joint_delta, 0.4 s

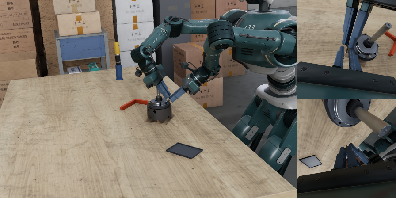R joints 97 5 -112 58 -45 90 91, 465 -4 141, -48 12 -87, -64 -73 25, 7. L joints 106 13 -126 126 -151 72 121, 441 3 124, 75 -21 -62, -26 -96 0, 14. Torso joints 341. Base. Camera 886 1498 660, -21 -92 -32, -97 24 -6

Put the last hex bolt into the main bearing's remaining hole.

R503498502493502507498493 L502501502506502504500500 B500500500
